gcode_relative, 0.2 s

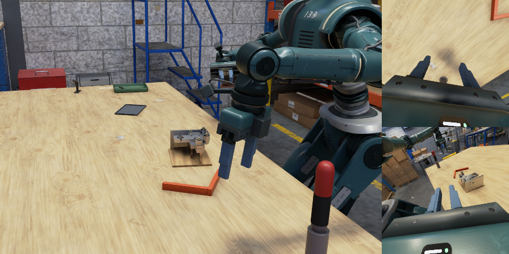R 342 -112 958, 8 98 -16, 99 -10 -10, 20. L 436 612 936, 13 -6 -99, -68 -73 -4, 70. Base. Camera 585 1378 1267, -7 -95 -31, -100 7 1

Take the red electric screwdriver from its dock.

T2 G91 G1 X-38.4 Y15.0 Z-11.9 A2.2 B4.5 C0.1 S70.4
